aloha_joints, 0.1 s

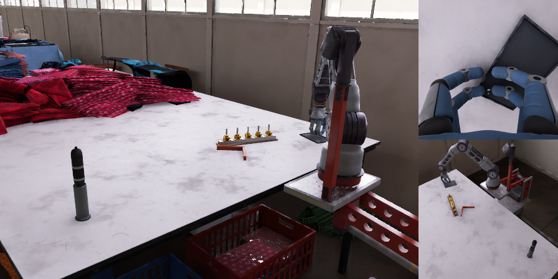R joints 47 40 99 -4 42 -148, 694 -430 5, -6 -1 -100, -25 97 0, 12, tips 18 -14 131, 18 14 131, -18 14 130, -18 -14 130. Torso joints 297. Base. Camera -368 1283 635, 71 -63 -33, -66 -75 2
[0.825, 0.705, 1.725, -0.069, 0.741, -2.589, 0.10, 0.018, -0.014, 0.131, 0.018, 0.014, 0.131, -0.018, 0.014, 0.130, -0.018, -0.014, 0.130, 0.297, 0.000, 0.000, 0.000]

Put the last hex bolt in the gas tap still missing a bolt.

[0.825, 0.705, 1.725, -0.069, 0.741, -2.589, 0.01, 0.018, -0.008, 0.131, 0.018, 0.009, 0.131, -0.018, 0.009, 0.130, -0.018, -0.009, 0.130, 0.297, 0.000, 0.000, 0.000]
